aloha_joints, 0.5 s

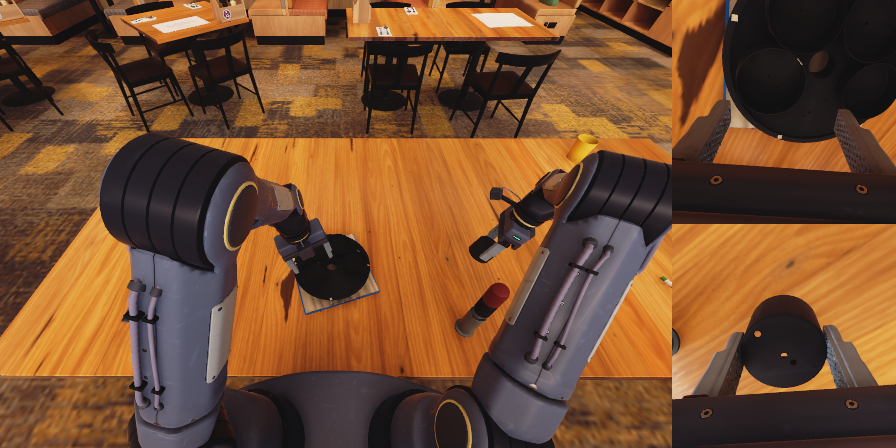R joints 9 40 -34 79 20 66 -106, 480 -411 108, 0 29 -96, 88 -45 -14, 61. L joints -50 43 -44 108 29 42 14, 431 61 119, 3 -20 -98, 38 -90 19, 85. Torso joints 479. Base. Head 0 50. Camera 50 -2 728, 64 0 -77, 0 -100 0
[-0.876, 0.745, -0.768, 1.893, 0.510, 0.737, 0.245, 0.77, 0.150, 0.697, -0.594, 1.376, 0.341, 1.154, -1.852, 0.56, 0.479, 0.000, 0.000, 0.000, 0.001, 0.878]

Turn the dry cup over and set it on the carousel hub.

[-0.449, 0.544, -0.420, 1.962, 0.677, 0.737, -0.483, 0.77, 0.097, 0.688, -0.528, 1.459, 0.597, 1.302, -1.469, 0.47, 0.479, 0.000, 0.000, 0.000, 0.000, 0.878]
